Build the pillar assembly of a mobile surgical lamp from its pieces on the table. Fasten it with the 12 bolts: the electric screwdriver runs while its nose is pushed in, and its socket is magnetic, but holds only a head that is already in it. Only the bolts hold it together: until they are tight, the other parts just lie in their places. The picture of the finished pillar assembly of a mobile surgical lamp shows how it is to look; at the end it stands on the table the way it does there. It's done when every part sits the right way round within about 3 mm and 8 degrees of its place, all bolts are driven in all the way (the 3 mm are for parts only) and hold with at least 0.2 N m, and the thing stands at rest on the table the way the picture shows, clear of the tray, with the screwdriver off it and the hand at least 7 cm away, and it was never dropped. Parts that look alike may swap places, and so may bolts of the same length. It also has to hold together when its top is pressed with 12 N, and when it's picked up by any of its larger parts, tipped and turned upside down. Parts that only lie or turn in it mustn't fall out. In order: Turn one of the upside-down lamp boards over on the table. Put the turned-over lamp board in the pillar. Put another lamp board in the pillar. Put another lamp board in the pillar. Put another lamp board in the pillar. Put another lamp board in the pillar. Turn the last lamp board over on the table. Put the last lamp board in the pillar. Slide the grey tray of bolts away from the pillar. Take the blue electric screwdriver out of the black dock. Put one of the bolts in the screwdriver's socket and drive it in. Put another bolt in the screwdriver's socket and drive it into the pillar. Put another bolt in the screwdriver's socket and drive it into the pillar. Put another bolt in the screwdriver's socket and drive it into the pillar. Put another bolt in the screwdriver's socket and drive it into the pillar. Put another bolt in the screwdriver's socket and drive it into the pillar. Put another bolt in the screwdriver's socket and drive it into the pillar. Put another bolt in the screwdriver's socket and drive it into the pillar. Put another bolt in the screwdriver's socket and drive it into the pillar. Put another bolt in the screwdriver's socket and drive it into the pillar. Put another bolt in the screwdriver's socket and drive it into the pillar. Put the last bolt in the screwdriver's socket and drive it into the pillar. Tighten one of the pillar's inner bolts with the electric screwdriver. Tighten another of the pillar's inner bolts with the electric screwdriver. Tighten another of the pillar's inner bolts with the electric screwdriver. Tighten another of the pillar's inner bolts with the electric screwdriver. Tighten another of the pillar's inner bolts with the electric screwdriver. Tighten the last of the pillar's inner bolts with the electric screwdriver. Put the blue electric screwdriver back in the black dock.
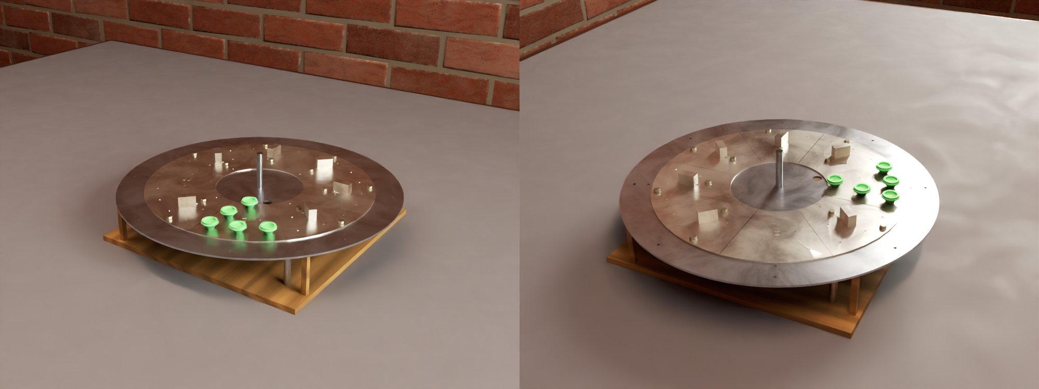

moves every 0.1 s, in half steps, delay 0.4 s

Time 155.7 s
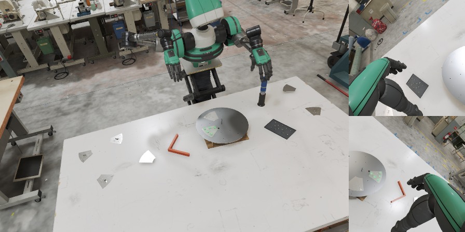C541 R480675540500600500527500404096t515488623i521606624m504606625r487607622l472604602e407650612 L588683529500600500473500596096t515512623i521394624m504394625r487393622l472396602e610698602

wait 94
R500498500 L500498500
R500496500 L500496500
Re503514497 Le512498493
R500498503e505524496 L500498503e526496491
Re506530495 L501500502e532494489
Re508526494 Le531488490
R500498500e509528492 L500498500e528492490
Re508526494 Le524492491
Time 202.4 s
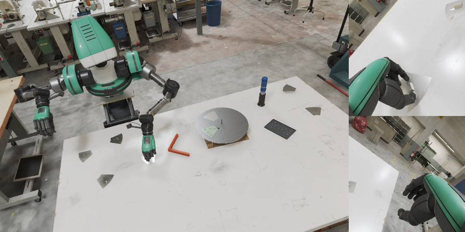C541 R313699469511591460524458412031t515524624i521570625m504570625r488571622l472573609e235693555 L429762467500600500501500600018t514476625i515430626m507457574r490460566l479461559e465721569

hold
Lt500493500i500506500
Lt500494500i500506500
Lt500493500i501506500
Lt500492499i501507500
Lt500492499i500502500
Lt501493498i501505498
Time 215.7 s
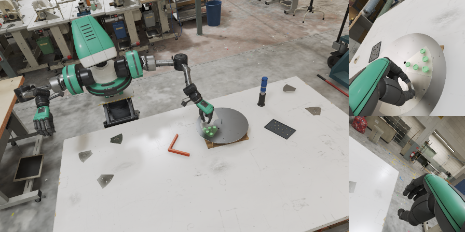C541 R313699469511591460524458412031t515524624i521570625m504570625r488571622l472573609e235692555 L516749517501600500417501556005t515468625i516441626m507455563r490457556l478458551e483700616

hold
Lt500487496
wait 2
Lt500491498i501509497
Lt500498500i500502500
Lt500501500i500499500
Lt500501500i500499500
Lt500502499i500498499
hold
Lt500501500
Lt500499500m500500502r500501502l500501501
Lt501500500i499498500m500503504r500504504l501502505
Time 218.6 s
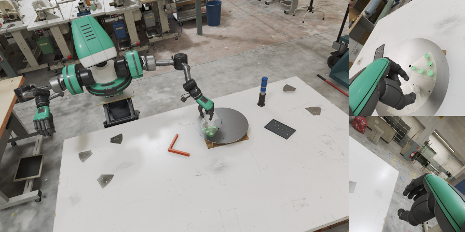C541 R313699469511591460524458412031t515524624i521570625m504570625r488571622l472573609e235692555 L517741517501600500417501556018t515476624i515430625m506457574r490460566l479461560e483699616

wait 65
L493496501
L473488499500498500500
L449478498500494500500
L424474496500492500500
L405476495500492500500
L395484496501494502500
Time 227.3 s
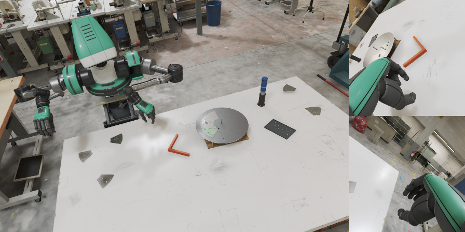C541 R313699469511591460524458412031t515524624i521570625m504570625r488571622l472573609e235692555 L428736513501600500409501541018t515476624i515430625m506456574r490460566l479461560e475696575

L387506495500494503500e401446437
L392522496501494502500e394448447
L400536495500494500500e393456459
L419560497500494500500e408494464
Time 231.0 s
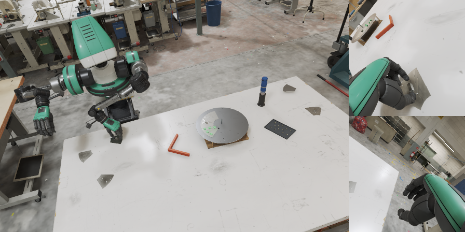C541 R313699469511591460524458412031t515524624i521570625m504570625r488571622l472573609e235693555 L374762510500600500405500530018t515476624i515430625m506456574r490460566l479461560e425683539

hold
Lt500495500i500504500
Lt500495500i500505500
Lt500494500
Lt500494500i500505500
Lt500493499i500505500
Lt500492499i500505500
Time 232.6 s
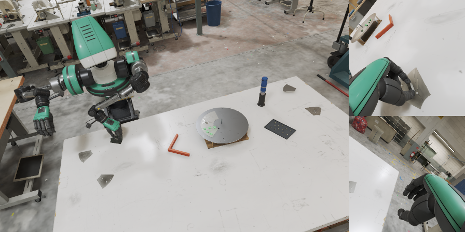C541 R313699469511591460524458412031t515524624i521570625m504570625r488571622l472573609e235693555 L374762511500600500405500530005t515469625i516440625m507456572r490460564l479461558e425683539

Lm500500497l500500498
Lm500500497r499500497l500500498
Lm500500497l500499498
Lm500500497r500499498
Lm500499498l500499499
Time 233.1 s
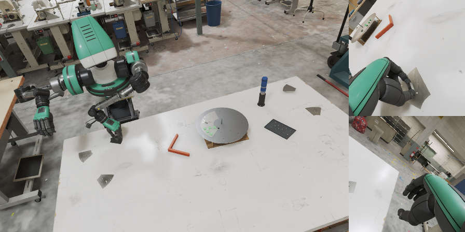C541 R313699469511591460524458412031t515524624i521570625m504570625r488571622l472573609e235693555 L374762511500600500405500530005t515469625i516441625m507456568r491460560l480460555e425683539

L503490500m500499498r500499499l500499499
L504466502r499499499
L511436501500502500500r499499499l500499499
L526416500r500498499e535452520
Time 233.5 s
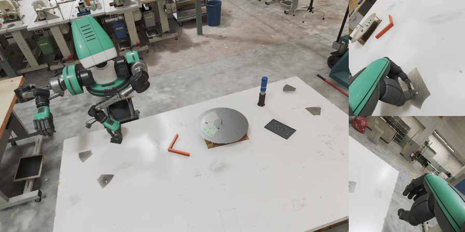C541 R313699469511591460524458412031t515524624i521570625m504570625r488571622l472573609e235693555 L374762511499600500405500530005t515468625i516441625m507456564r490460558l479460552e425683539

L546412499500504500500
L561416499500506500500e557432541
Re500508497 L578442497500506500500e558422551
L593464493499506498500t502488497e561432558
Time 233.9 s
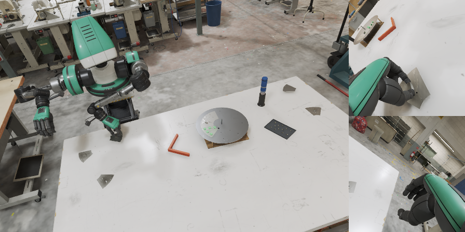C541 R313699468511591460524459412031t515524624i521570625m504570625r488571622l472573609e235693555 L375755511500600500405500530005t515468625i516440625m507455562r490458556l478459551e427680540

L603492493502506499500
L605488486t502488496
L607496492500504500500e573500557
L608498496499504498500
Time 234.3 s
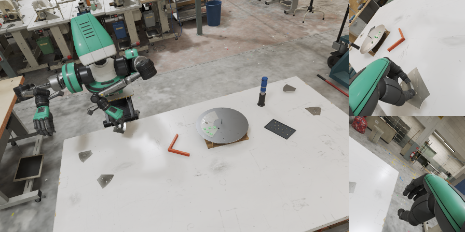C541 R313698469511591459524458412031t515524624i521570625m504570625r488571622l472573609e235691556 L388738510499600499406500534005t515468624i516440625m507455562r490457556l478458551e439664548

L607498494499504498500
L609504493500504497500
L609500490500504497500
L609500493500506500500
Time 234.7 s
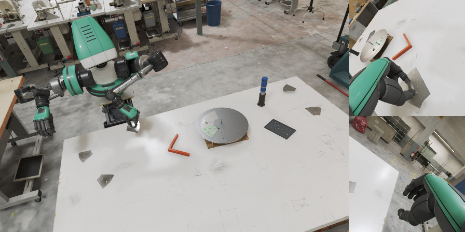C541 R313699468511591460524458412031t515524624i521570625m504569625r488571622l472573609e235692555 L413736508499600500407499538005t516468624i516440625m507455562r490457556l478458551e459662564

L609496493
L610494492499504498500
L609496490499506498500
L610498492499506498500e529538557
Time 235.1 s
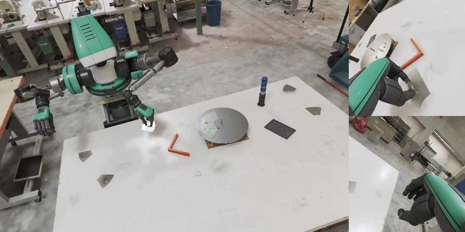C541 R313699468511591460524459412031t515524624i521570625m504569625r488571622l472573609e235693555 L434737506500600500409500540005t516468624i516440625m507455562r490457556l478458551e469666575

L610496492499504498500
L611498493499504498500
L609500493499506498500
L606502493499506498500
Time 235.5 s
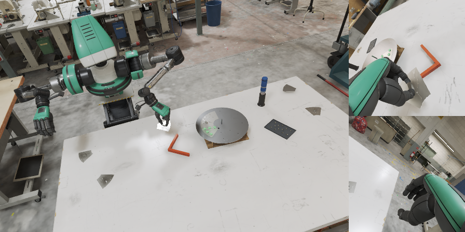C541 R313699469511591460524458412031t515524624i521570625m504569625r488571622l472573609e235693555 L457736505499600500410499544005t516468624i516440625m507455562r490457556l478458551e478673589

L605500491499506498500t501488497
L607498492499506498500
L606498490499506498500e501500502
L605498489499504498500
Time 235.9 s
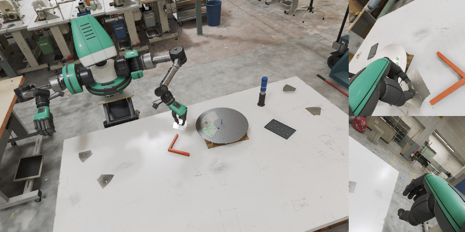C541 R313699469511591460524458412031t515524624i521570625m504569625r488571622l472573609e235692556 L481736503500600500412500548005t516467624i516440625m507455562r490457556l478458551e482679598

L598496489497504500500
L592498492497504500500
L577498493499504498500
L557498494499504498500
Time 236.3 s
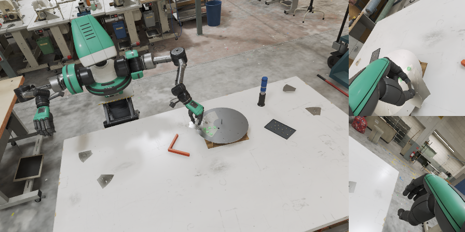C541 R313699469511591460524458412031t515524624i521570625m504569625r488571622l472573609e235692556 L504736501500600500415500552005t516468625i516440625m507455562r490457556l478458551e482681600

L533498493
L513498497
hold
hold
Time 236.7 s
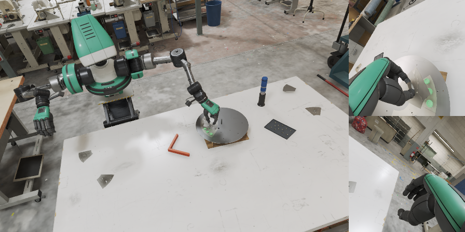C541 R313699469511591460524458412031t515524624i521570625m504569625r488571622l472573609e235692556 L526736500500600500417500555005t516468625i516440625m507455562r490457556l478458551e482682596

hold
hold
B500503500
B500513500
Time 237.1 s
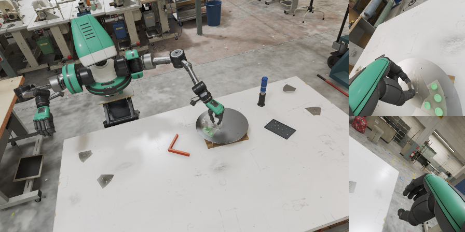C541 R313699469511591460524458412031t515524624i521570625m504569625r488571622l472573609e235692556 L529736499500600499417501556005t516468625i516440625m507455562r490457556l478458551e481682595

B500527500
B500539500
B500547500
Li502512496 B500551500
B500550499
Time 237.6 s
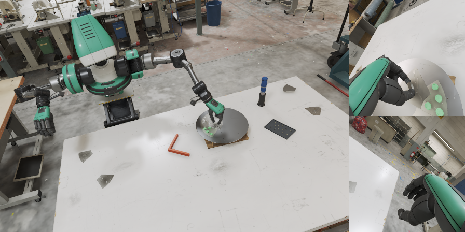C541 R314700469511591460523458412031t515524624i521570625m504569625r488571622l472573609e237692556 L530735499501600499417501556005t516468625i516440625m507455562r490457556l478458551e484682596

B500544499
B500535500
B500522501
hold
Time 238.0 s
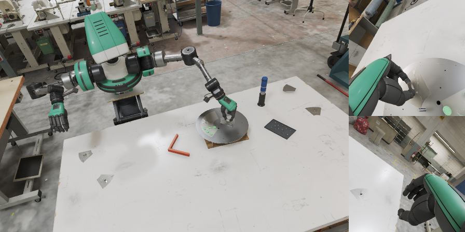C541 R337699475511591460524458412031t515524624i521570625m504569625r488571622l472573609e261692563 L552736505500600499417501555005t516468625i516440625m507455562r490457556l478458551e507682602

hold
hold
hold
hold
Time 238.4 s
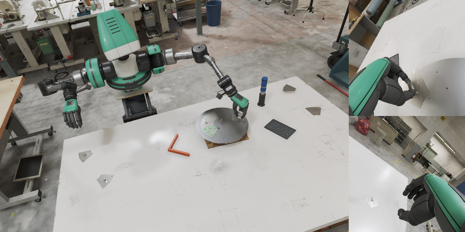C541 R350699478510591460524458412031t515524624i521570625m504569625r488571622l472573609e270692565 L565737509500600499417501556005t516468625i516440625m507455562r490457556l478458551e517682604

hold
hold
hold
hold
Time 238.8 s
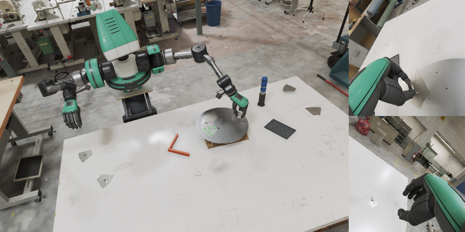C541 R348699478511591460523458412031t515524624i521570625m504569625r488571622l472573609e270692565 L563735508501600499417501556005t516468625i516440625m507455562r490457556l478458551e517682604

hold
hold
hold
hold
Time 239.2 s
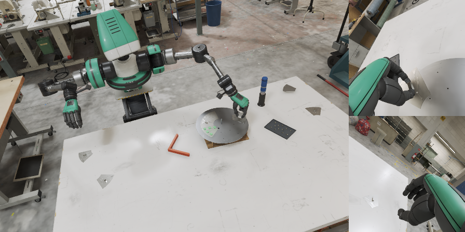C541 R348699478511591460524458412031t515524624i521570625m504569625r488571622l472573609e270692565 L564736508501600499417501556005t516468625i516440625m507455562r490457556l478458551e517682604

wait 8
L500502500
L497520500
L497540500
L497548500
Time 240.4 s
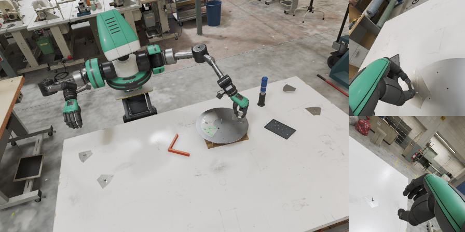C541 R349699478511591460524458412031t515524624i521570625m504569625r488571622l472573609e270692565 L564736508500600499417501556005t516468625i516440625m507455562r490457556l478458551e517682604

L498542501
L498524501
L498508501
L500500500
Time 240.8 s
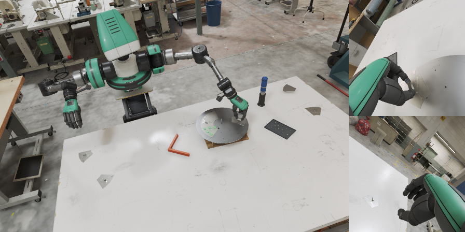C541 R349699478511591460524458412031t515524624i521570625m504569625r488571622l472573609e270692565 L564742508500600499417501555005t516468625i516440625m507455562r490457556l478458551e517683604

hold
hold
hold
hold
hold
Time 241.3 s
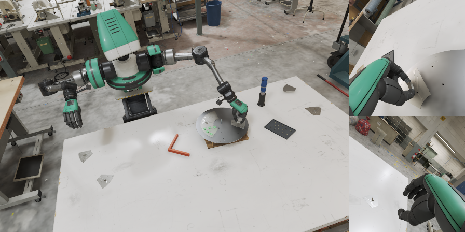C541 R349699478511591460524458412031t515524624i521570625m504569625r488571622l472573609e270692565 L563746508500600499417501555005t516468625i516440625m507455562r490457556l478458551e517685604

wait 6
L500504500
L500512503499498498500
L500516503
L501514502499500498500
L500510500
Lt502488496
hold
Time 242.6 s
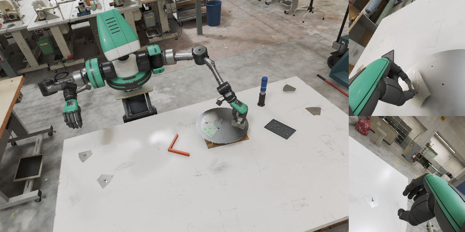C541 R349699478511591460524458412031t515524624i521570625m504569625r488571622l472573609e270692565 L563748508501600498416502555005t516468625i516440625m507455562r490457556l478458551e517686604

Li501511497
hold
Li502512496
Li502512496
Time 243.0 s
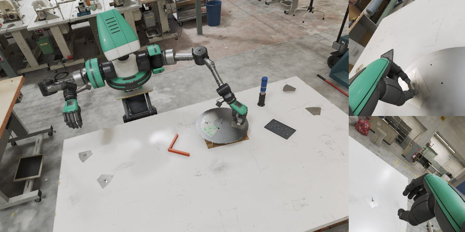C541 R348699478511591460524458412031t515524624i521570625m504569625r488571622l472573609e270692565 L563749508501600498417502555005t516467624i516440625m507455562r490457556l478458551e517686604

hold
Lt501489497
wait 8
L500500500
L498500501500498500500
L497500500
L496498501
L493498501i502512496
hold
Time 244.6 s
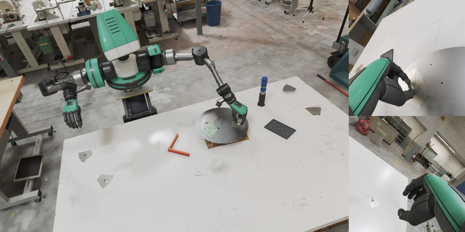C541 R349699478511591460524458412031t515524624i521570625m504569625r488571622l472573609e270692565 L563749508501600498416502555005t516467624i516440625m507455562r490457556l478458551e517686604

L496498501
hold
hold
hold
